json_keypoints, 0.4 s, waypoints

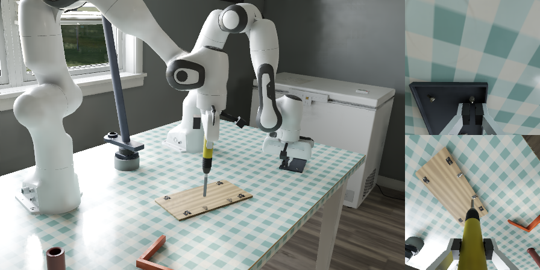R 440 -77 234, 0 0 -100, 64 -77 0, 29. L 480 447 19, 0 1 -100, -96 -26 0, 7. Camera 1085 -1031 635, -55 78 -31, 81 59 5
{"right": {"points": [440.2, -76.3, 353.8, 424.3, -57.8, 233.7, 455.9, -95.7, 233.8]}, "left": {"points": [480.2, 446.5, 139.2, 467.1, 443.6, 19.2, 492.9, 450.7, 19.2]}}

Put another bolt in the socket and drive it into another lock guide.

{"right": {"points": [439.4, -77.5, 354.6, 433.8, -69.0, 234.7, 446.5, -84.4, 234.6]}, "left": {"points": [480.4, 446.5, 136.8, 466.8, 443.1, 16.8, 494.5, 450.7, 16.9]}}
